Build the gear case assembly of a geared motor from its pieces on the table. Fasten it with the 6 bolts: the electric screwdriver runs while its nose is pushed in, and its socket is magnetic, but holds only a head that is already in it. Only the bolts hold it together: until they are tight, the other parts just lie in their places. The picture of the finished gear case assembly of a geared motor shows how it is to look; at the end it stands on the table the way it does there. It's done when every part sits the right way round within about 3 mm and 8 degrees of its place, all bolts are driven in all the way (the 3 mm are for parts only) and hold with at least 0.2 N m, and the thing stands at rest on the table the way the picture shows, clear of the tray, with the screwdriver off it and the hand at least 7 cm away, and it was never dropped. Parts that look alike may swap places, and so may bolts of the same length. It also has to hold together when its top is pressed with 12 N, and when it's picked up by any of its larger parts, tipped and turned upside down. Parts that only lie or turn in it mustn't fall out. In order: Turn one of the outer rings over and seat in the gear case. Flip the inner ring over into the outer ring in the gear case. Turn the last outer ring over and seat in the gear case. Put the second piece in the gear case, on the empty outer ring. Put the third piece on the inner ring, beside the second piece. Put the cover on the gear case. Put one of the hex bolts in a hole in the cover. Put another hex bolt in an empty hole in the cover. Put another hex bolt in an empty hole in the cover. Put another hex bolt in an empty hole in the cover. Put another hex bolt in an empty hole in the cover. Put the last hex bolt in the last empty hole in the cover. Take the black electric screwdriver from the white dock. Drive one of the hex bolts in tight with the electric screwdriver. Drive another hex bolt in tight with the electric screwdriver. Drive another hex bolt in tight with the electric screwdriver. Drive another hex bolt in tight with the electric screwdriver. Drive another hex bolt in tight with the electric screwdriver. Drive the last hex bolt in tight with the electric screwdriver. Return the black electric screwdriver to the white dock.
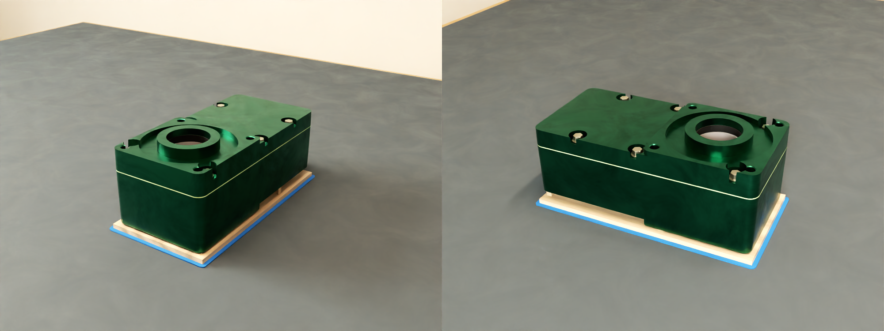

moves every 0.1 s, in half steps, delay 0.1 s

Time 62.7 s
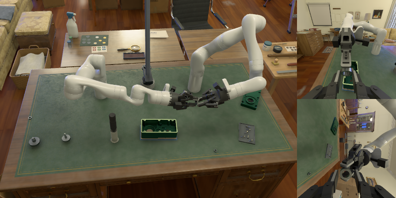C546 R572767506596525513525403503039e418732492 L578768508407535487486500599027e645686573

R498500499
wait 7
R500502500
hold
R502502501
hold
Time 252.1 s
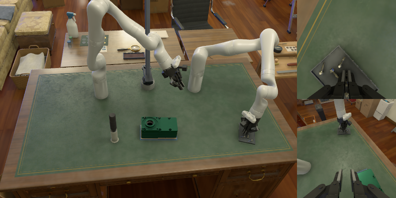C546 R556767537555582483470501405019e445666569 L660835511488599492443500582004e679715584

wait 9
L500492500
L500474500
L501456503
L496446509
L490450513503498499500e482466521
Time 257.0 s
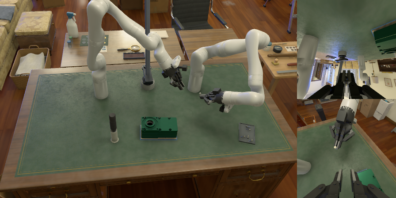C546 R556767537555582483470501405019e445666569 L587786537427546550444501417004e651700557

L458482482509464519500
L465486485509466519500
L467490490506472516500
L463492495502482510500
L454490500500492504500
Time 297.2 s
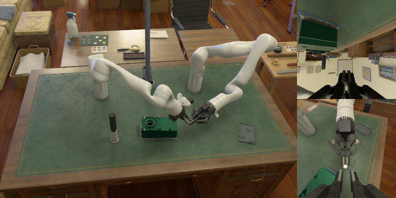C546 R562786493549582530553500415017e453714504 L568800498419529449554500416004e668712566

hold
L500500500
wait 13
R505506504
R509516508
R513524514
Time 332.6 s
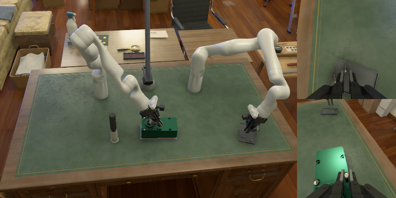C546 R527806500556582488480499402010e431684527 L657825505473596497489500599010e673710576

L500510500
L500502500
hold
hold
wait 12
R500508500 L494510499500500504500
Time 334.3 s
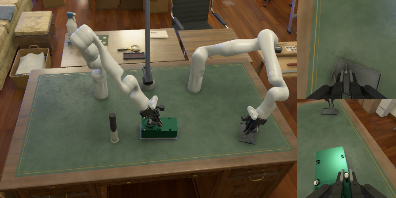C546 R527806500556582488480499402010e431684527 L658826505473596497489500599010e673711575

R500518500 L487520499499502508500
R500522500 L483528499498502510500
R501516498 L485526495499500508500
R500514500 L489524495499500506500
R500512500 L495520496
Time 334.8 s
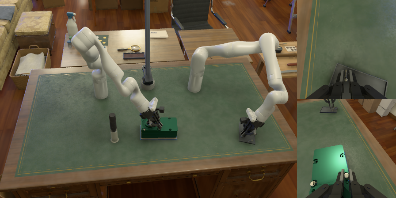C546 R527811500556582488480499402010e432686524 L654832504466594497490500599010e676717574

R500510500 L499516497
R500508500 L500514500
R502506501 L500510500
hold
R500500500
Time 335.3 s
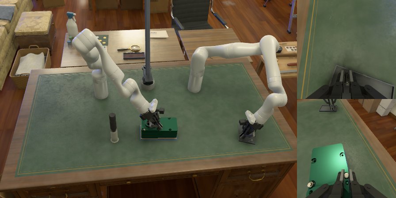C546 R527812500556582488480499402010e433687523 L654835504466594496490500599010e677719574

L500500500500500500490
hold
hold
hold
hold
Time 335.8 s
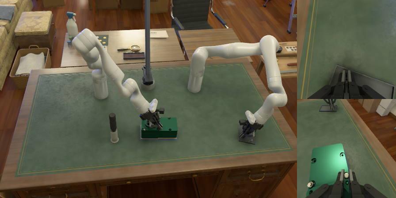C546 R527812500556582488480499402010e433687523 L654835504466594496490500599004e677719574

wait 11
R500500500500500500514
R500500500500500500507
hold
hold
L500498500
R496486500 L500486500
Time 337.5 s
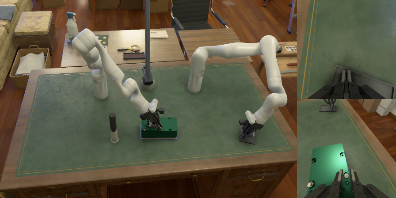C546 R527812500556582488480499402017e433687523 L654835504466594496490500599004e677719574

R494466504 L499468502
R503442508500502500500 L496452505
R517428516 L491448507
R535420526500504500500 L487456510501494498500
R547420531500506500500 L488472512503486493500
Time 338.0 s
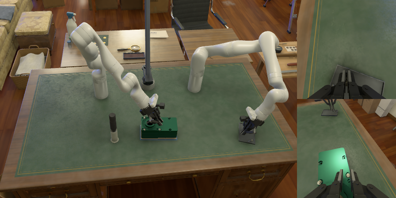C546 R528800502556582487478499402017e431679535 L653825505467594496489501599004e674711577

R558418538500506500500 L487484516503476488500
R556416533500506500500 L482484521502470486500
R557418535500506500500 L478482525503466482500
R557420534500506500500 L475482528505466483500
R558422532500506500500 L471480527507466483500
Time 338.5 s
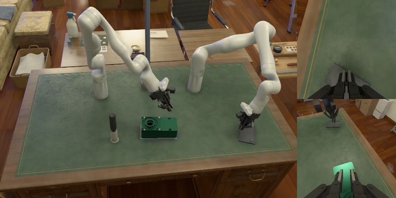C546 R543779512556582484473500404017e439671553 L648821510479598492465500594004e661695580

R555430528 L471478527507466483500
R550450520500504500500 L468478528509466484500
R544476510 L469480530511466485500
R533498504 L472480529511466485500
R524510500 L472482529513466486500
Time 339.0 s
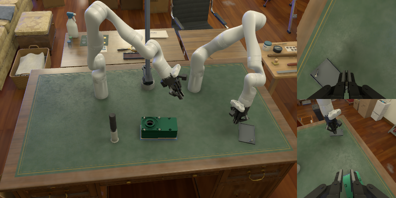C546 R556766517555582483470500405017e446670557 L640816517495600496438500578004e641681578

L472482529513466486500
R504504500 L470482529514466487500
L470480529514466487500
L469482526516466489500
L469482521517466492500
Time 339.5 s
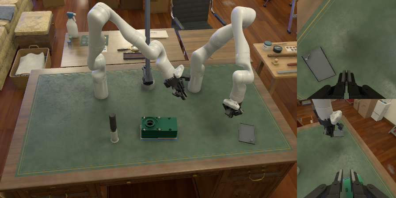C546 R558767517555582483470500405017e447670556 L633811525506599508417501555004e626676574

L468482519517466492500
L469480517518466493500
L469480515518466493500
L468482513519466495500
L467484510519466497500
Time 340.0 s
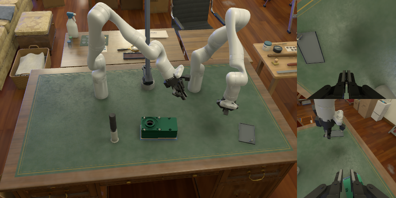C546 R558767517555582483470500405017e447670557 L625805529507597525404500527004e619677568

L467484505519466497500e500518465
L468484504519466497500
L466482503520466500500
L464482502519464502500
L464482498518464503500
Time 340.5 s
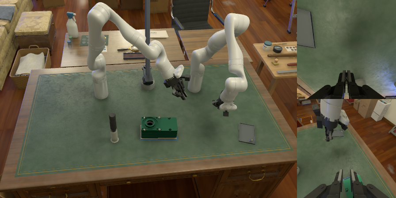C546 R558767517555582483470500405017e447670557 L616801531499591541400500496004e619681560

L466484494520466504500
L467484490519466506500
L465482489519466506500
L464480487517464507500
L463478484518464508500
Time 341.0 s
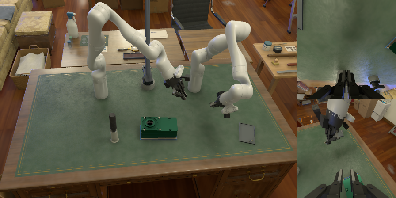C546 R558767517555582483470500405017e447670557 L607796529481583552406500465004e620686552

L464480482518466510500
L464482482517466512500
L464484478515464511500
L465484476514464513500
L464484473513464514500
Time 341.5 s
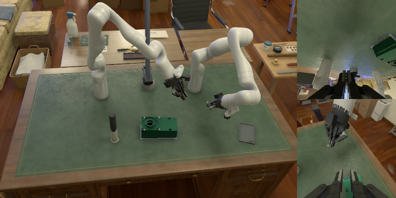C546 R558767517555582483470500405017e447670557 L597790524457573554422500437004e624692547

L465484474512464514500
L463482475512464514500
L460482476511466516500
L460484476510466517500
L464484478508464517500
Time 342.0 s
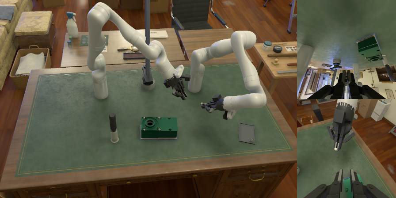C546 R558767517555582483470500405017e447670557 L587786517434561544445500417004e629694546

L470486483508464517500
L474488489506466516500
L473492493503474512500
L465490496501486507500
L452490499
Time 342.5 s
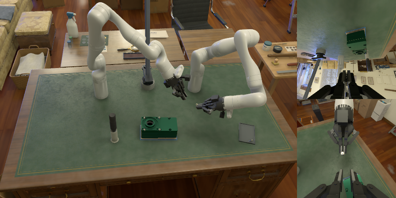C546 R558767517555582483470500405017e447670557 L579783513417549527469500405004e632693550

L446492505
L453496508
L468498508
L484500506
hold
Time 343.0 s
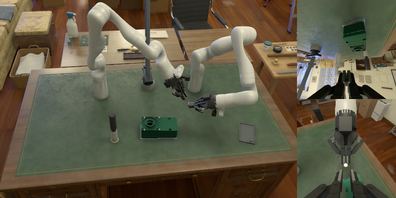C546 R558767517555582483470500405017e447670557 L568782515417549526470500405004e627690551

hold
L500500500
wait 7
R503502499
R512510497
R519520495
R523526497
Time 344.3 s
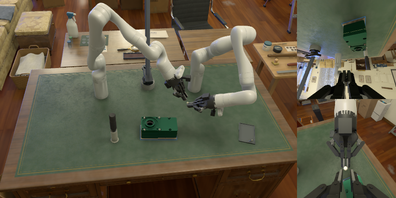C546 R560769517555582483470500405017e450671555 L568782515417549526470500405004e627690551

R519524497
R515520500
R508516497
R507512499
R505510498
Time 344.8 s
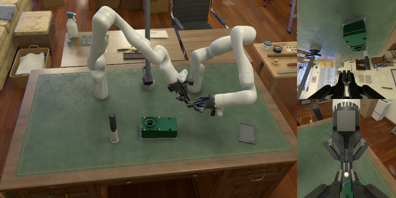C546 R564774516555582483470500405017e454673553 L568782515417549526470500405004e627690551

hold
hold
R500500500500500500483
hold
hold
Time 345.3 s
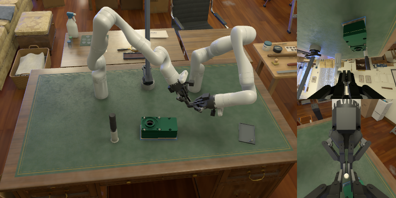C546 R564775516555582483470500405011e454674552 L568782515417549526470500405004e627690551

hold
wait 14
L500498500500500500514
L500498500500500500504
R497498501 L504500500
R487490505 L519502495e517506501
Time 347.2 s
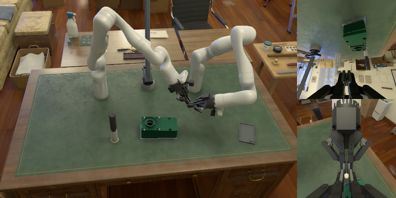C546 R564775516555582483470500405011e454674552 L568781515417549526470500405021e627690551

R476488511 L536506492
R460516513 L550506495
R447554516 L552506505500502500500
R441582516 L549504517498508495500
R443588517 L538504534496518489500
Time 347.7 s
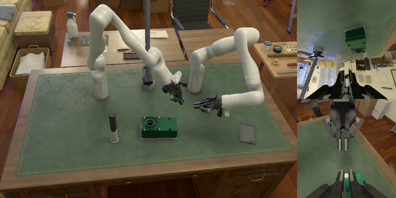C546 R553783519555582483470500405011e449672554 L579783516418550528468500405010e633692552

R445586516 L543506558493526486500
R452578514 L553508575492532483500
R467570510 L558506584492534483500
R482562507 L557504586490536483500
R491548505 L559506586490536483500
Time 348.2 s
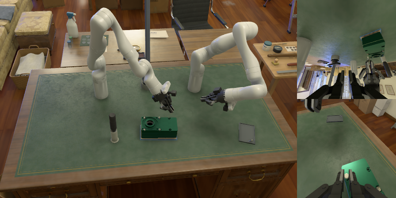C546 R543803522555582483470500405011e453675548 L593784534435563543444499417010e629685559

R495532502 L559506584487536484500
R497516501 L562508583487536484500
L563506586487536484500
L561506585485536485500
L561504581484536487500
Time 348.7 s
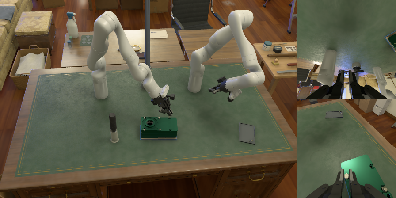C546 R542807522555582482470500405011e456676547 L608786556459575551421499438010e624676573

L560504572483536488500
L559504565483536488500
L557506555482536490500
L553506545482536490500
L548508534482534492500
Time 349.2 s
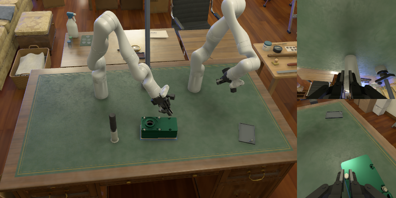C546 R542807522555582482470500405011e456676547 L623788572481586548406499466010e616668589

L547508527479534493500
L549510519481536494500
L546510509480536496500
L544514499479534498500
L543518490479534498500
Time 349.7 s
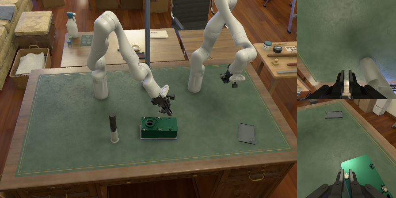C546 R542807522555582482470500405011e456676547 L636791576498594535400499496010e608665600

L542520479480534500500
L539522469480534500500
L537522459480534502500
L534524452479534504500
L536526442481534505500
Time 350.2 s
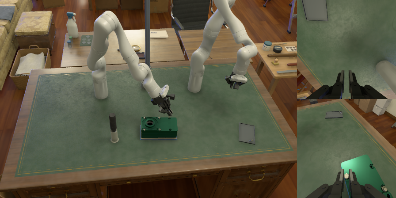C546 R542807522555582482470500405011e456676547 L646796568505598518404500527010e609665602

L533528434482534505500
L533528423482534507500e559516480
L531528413481534509506
L531530409482532512500
L529530408482532512500
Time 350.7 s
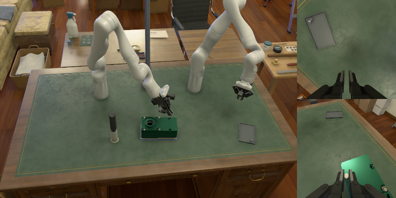C546 R542807522555582482470500405011e456676547 L654804547500600501417499555016e625670595

L528526405482534512500
L525524402484534513500
L527524403486534513500
L528526405487534516500
L529526403487534516500
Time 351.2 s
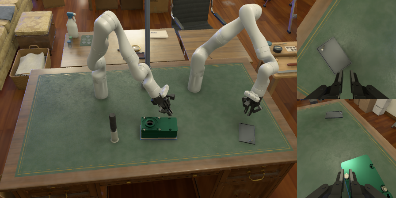C546 R542807522555582482470500405011e456676547 L662810523487599490438500578016e647682586

L528530405488532517500
L524530414491530516500
L518528429492526514500
L512524446493522512500
L510524463494518508500
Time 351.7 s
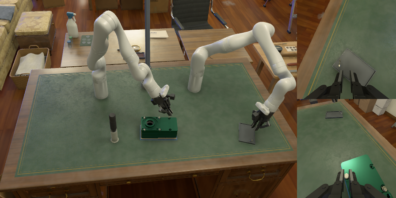C546 R542807522555582482470500405011e456676547 L668817502471595488460500592016e666702575

L507532473498510506500
L504538476499504502500
L499538487
L501528494
L499514497
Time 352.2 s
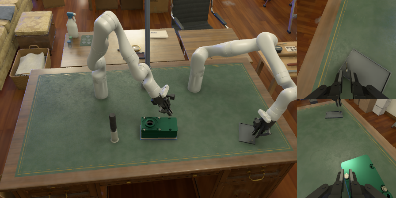C546 R542807522555582482470500405011e456676547 L669826498468594488465500594016e670711570

hold
hold
hold
hold
hold
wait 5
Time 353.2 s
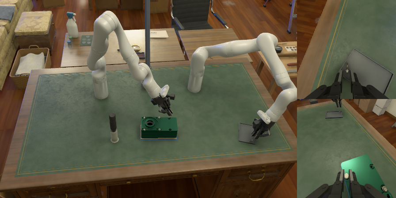C546 R542807522555582482470500405011e456676547 L669826497468594488465500593016e670711570

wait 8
R500504500 L500502500501500498500
R498512499 L497508501503500488500
R497520501 L494512499507500479500
R497520501 L490516498510500472500
R500516500 L493518501512498466500
R499512497500502500500 L491518500512498466500
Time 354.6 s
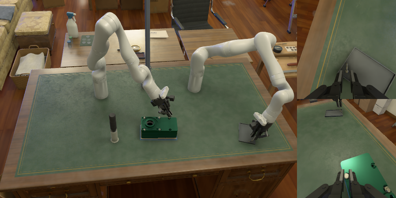C546 R542810522555582483470500405011e459678545 L668829497483598493464500593016e660704562

R500512500 L491516500511498470500
R499510502 L496514500506500481500
R499510502 L497516501
L502516501
L498514499
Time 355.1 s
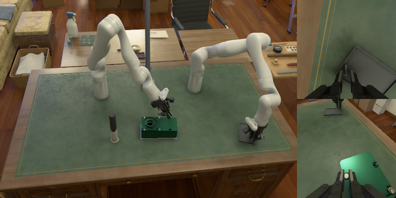C546 R542813522555582482469500405011e461679545 L666834498500600499463501593016e651702555

L500508500
hold
L499502502500500500484
hold
hold
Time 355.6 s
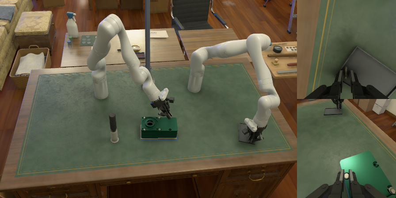C546 R542813522555582482469500405011e461679545 L666835497500600499464501593013e651702555

L499502502
hold
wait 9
L503498503
L507496505
L514494508
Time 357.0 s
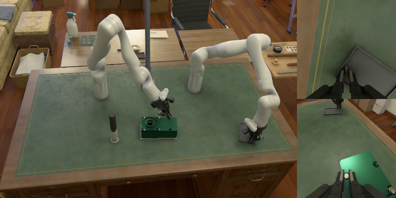C546 R542813522555582482469500405011e461679545 L666835498500600500464500593011e651702555

L518496510
L516502509
L507508503
hold
hold
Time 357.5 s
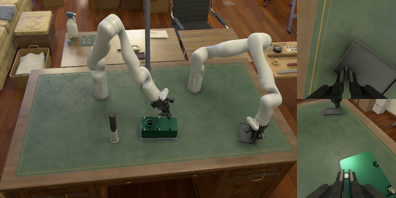C546 R542813522555582482469500405011e461679545 L669835500500600499464501593011e653702556

L502504501
hold
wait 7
R500500500500500500515 L500504500500500500514
R500500500500500500506 L500504500500500500505
hold
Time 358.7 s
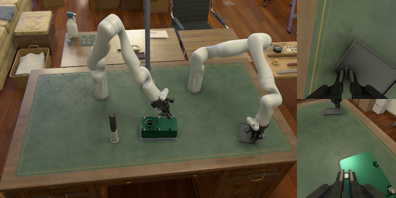C546 R542813522555582482469500405027e461679545 L670835499500600499464501593025e653703556

L499502502
L499502502
R498488499 L499492502
R496470500 L499478502
R497454503500496500500 L503466497497500507500
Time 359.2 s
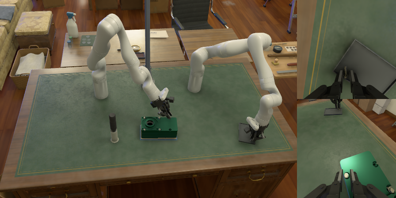C546 R542812522555582482469500405017e461679545 L669834500500600500464500593016e653702556

R500450509500492500500 L505464498495500517494
R513446514500484500500 L506474501494498519500
R525442524500472500500 L502480501495500517500
R530438531502464501500 L502488501495500511500
R532434531502462501500
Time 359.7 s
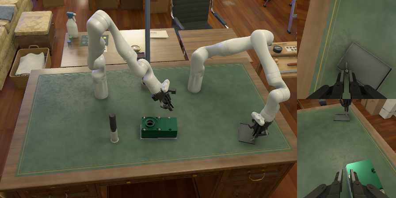C546 R545796527557582492487500401017e444676543 L670827500488599495463500593010e659702565

R533438530500464500500e463516460 L498500499
R529448528500466500500
R527468523502474501500
R526486516503486499505
R525502513503494499500
